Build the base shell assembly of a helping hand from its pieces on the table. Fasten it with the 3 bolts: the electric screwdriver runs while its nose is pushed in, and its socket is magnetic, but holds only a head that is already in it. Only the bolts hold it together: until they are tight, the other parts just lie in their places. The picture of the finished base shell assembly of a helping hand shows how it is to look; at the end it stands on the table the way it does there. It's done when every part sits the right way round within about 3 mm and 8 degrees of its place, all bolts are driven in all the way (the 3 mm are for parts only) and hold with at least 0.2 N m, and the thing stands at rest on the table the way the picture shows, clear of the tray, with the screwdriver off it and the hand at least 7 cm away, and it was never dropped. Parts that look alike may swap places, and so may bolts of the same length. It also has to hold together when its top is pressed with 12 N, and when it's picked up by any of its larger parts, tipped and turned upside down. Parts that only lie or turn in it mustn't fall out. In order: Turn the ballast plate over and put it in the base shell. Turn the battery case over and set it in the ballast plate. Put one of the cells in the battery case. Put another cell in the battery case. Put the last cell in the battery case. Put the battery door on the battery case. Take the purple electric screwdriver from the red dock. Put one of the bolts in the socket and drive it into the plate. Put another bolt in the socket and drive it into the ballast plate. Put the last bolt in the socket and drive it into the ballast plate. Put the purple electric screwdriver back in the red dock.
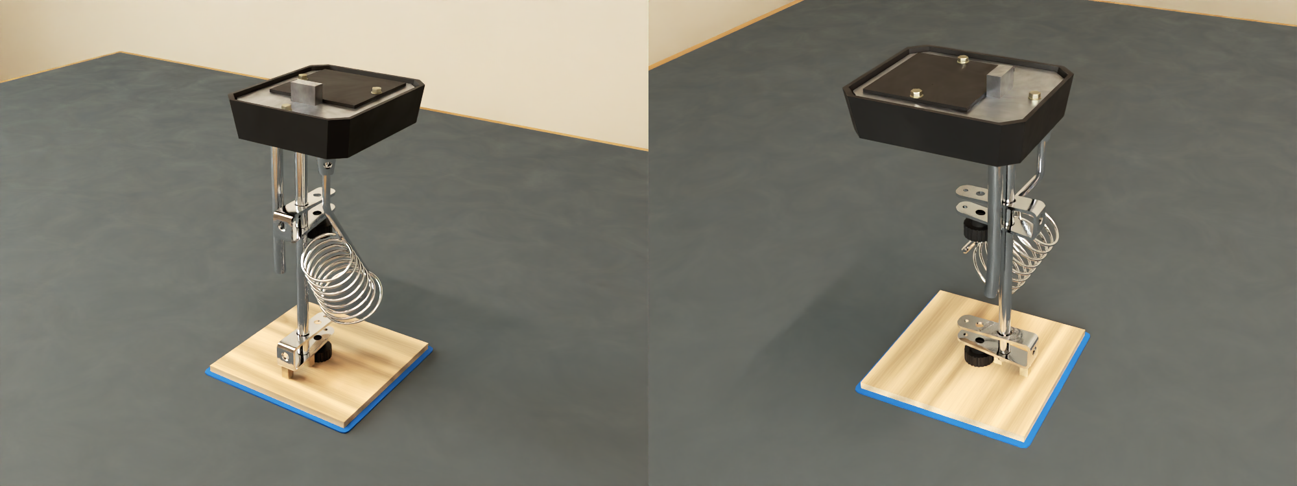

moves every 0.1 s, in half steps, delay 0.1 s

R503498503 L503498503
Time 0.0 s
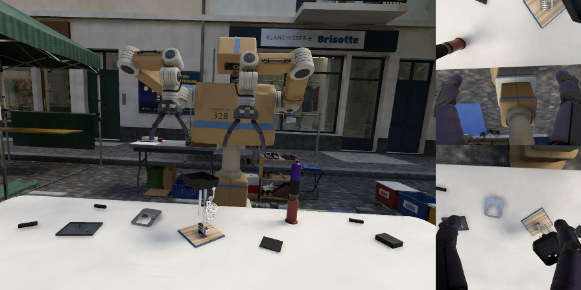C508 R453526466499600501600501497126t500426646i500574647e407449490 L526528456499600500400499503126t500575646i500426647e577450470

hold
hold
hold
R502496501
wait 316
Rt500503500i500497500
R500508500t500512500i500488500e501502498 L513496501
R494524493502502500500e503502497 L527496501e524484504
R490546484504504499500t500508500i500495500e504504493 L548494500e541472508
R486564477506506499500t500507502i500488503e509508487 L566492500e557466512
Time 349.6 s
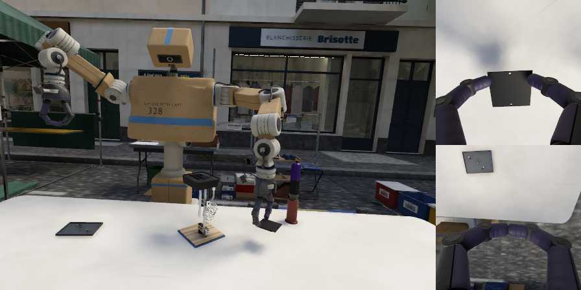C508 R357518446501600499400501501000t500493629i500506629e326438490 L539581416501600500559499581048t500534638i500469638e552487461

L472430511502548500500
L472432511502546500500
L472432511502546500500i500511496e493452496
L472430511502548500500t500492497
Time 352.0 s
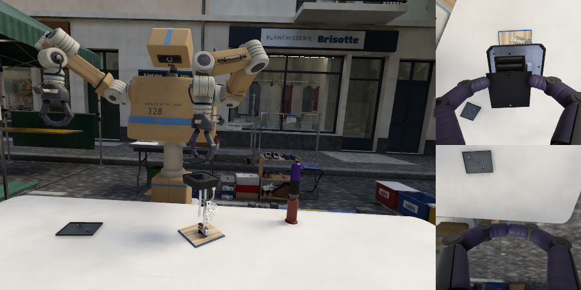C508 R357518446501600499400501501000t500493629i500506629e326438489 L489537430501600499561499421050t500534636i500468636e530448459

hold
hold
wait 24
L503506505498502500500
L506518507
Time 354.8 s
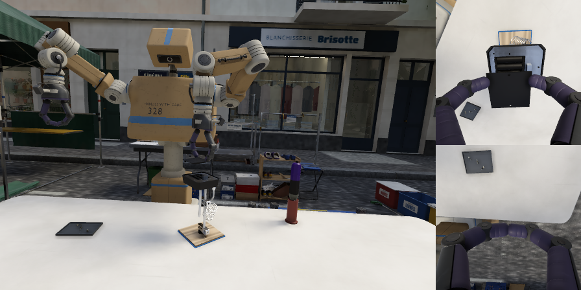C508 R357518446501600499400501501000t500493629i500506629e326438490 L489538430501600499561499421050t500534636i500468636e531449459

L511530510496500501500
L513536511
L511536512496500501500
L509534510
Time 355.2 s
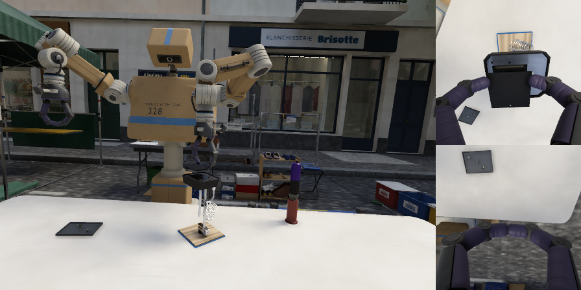C508 R357518446501600499400501501000t500493629i500506629e326438490 L491545432500600497561497421050t500534636i500468636e533452458

L506524507
L503512503
L500504502
hold
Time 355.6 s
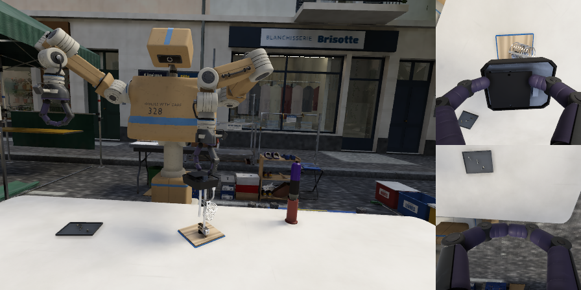C508 R357518446501600499400501501000t500493629i500506629e326438490 L492550432500600496561497421050t500534636i500468636e534456457

hold
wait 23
L504500501
L506502499
hold
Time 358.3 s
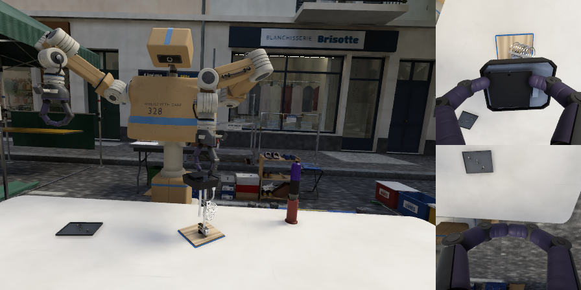C508 R357518446501600499400501501000t500493629i500506629e326438490 L492550432500600496561497421050t500534636i500468636e535456457

L502500501
L500502502
hold
hold
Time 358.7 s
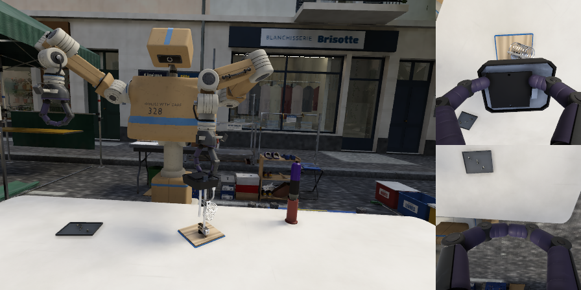C508 R357518446501600499400501501000t500493629i500506629e326438490 L492551432500600496561497421050t500534636i500468636e534456456

L503498503
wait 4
Lt500493497i500509497
Lt500498499i500503499
Lt500501502i500499502
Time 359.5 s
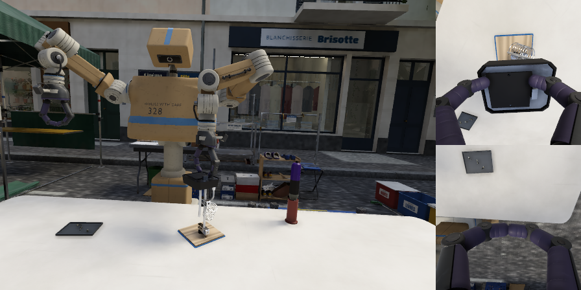C508 R357518446501600499400501501000t500493629i500506629e326438490 L492551432500600496561497421050t500534636i500467636e535457456

L501494504t500503505i500497505
L501492504t500503504
Rt500503499i500496498 L500490502i500497502
L502488501t500501500i500497501
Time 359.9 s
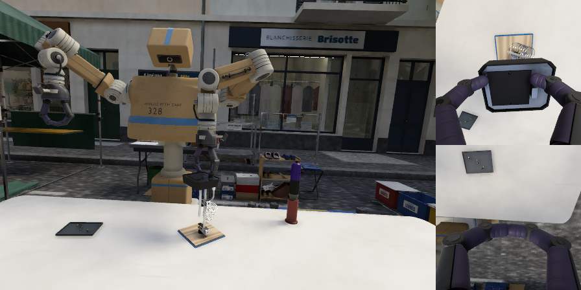C508 R357518446501600499400501501000t500494628i500505629e326438490 L492550432500600496561497421056t500537640i500465640e535456457

L502484501i500497500
Ri500495498 L501482504t500501499
L501486504t500502500
hold
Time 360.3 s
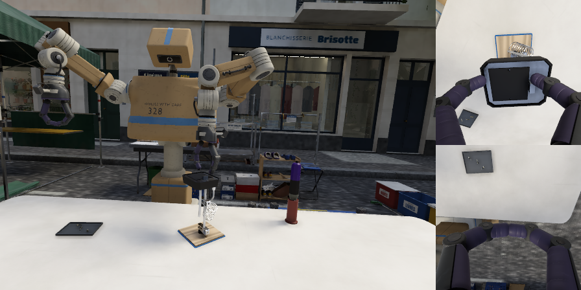C508 R357518446501600499400501501000t500495629i500505629e326438490 L492547432500600496561497421059t500538639i500462640e535455457

Rt500503498 Li500499500
Ri500495497
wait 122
L500496502
L500488502
L502480501
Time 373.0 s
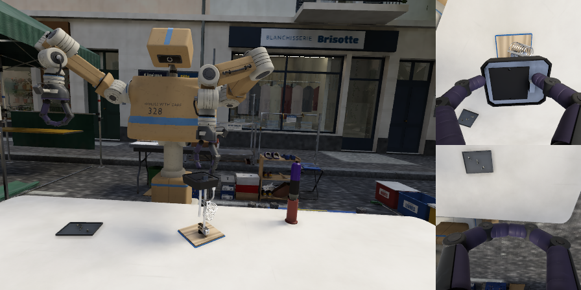C508 R357518446501600499400501501000t500495629i500505629e326438490 L492547432500600496561497421062t500540640i500461640e535454457

L503474503e495482505
L500472502
L500474502
L500478502
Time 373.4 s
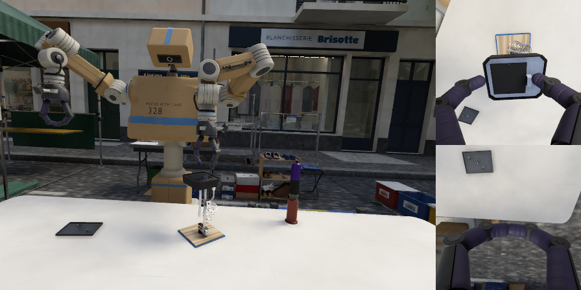C508 R357518446501600499400501501000t500495629i500505629e326438489 L492541432500600496561497421062t500540640i500461640e535450459

L502486501
hold
hold
L501498504
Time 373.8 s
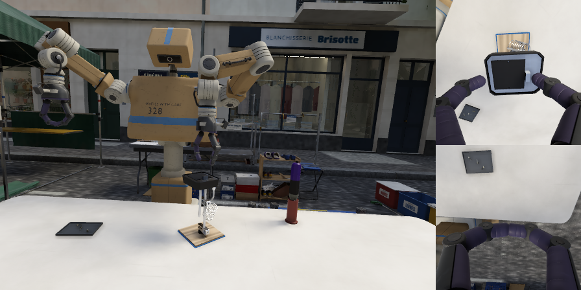C508 R357518446501600499400501501000t500495629i500505629e326438489 L492539432500600496561497421062t500540640i500461640e535449460

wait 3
Lt500504502i500496502
Lt500515506i500485506
Lt500525507i500474507
Lt500526505i500476505
Lt500520501i500480501
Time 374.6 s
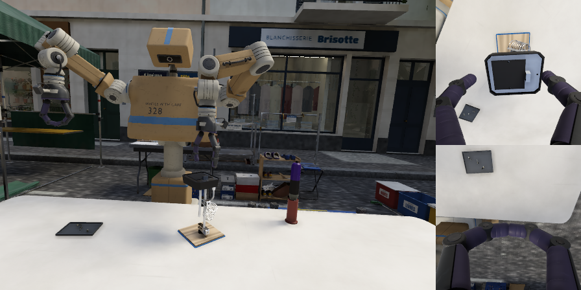C508 R357518446501600499400501501000t500495629i500505629e326438489 L492539432500600496561497421101t500559647i500441647e535449460

Lt500510499i500489499
Lt500504499i500494499
hold
hold
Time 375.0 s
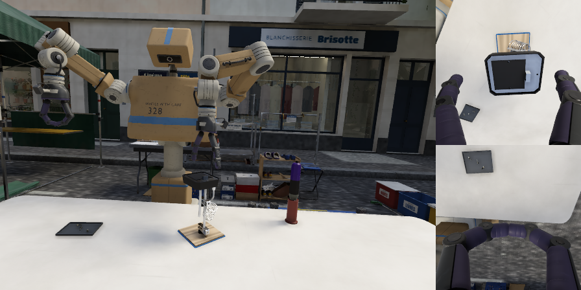C508 R357518446501600499400501501000t500495629i500505629e326438489 L492539432500600496561497421126t500574647i500427647e535449460

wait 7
L509496504500498500500t500488500i500512500
L521492509
L541486516502496500500t500490499i500511499
L562480523502494500500t500493499i500510499
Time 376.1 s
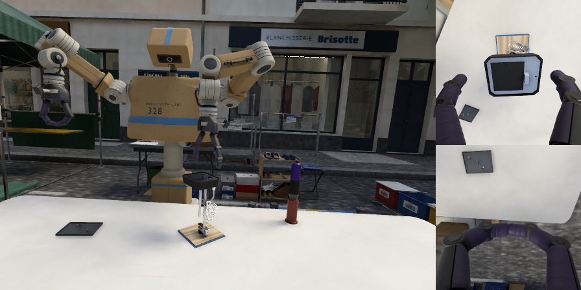C508 R357518446501600499400501501000t500495629i500505629e326438489 L494539433500600496562497422113t500565647i500436647e537449460

L578478530502492500500t500494500i500511500
L589474533502492500500t500494500i500512500
L589472533502492500500t500494500i500513500e567490551
L580474531502492500500t500493500i500512500
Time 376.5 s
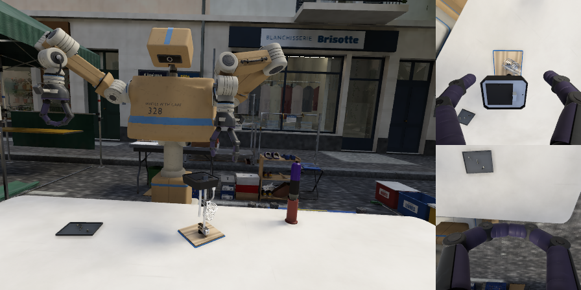C508 R357518446501600499400501501000t500495629i500505629e326438489 L510534438501600497566498425092t500557646i500448647e552448468

L567480526504494499500t500493500i500510500
L548484519504496499500t500492500i500505500e524490531
L528488511502496500500t500492500i500504500
Lt500492500i500502500
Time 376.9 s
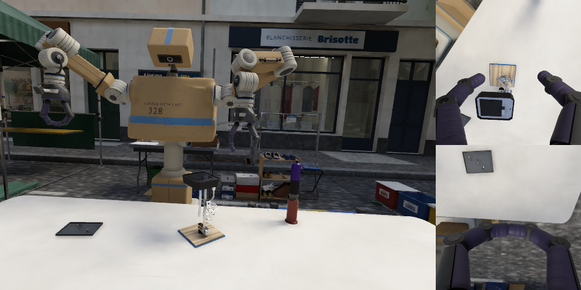C508 R357518446501600499400501501000t500495629i500505629e326438489 L525530443500600499570499428072t500548646i500460646e562446479

Lt500501500i500505500
Lt500491499i500518497
Lt500481497i500530492
Lt500478496i500528492
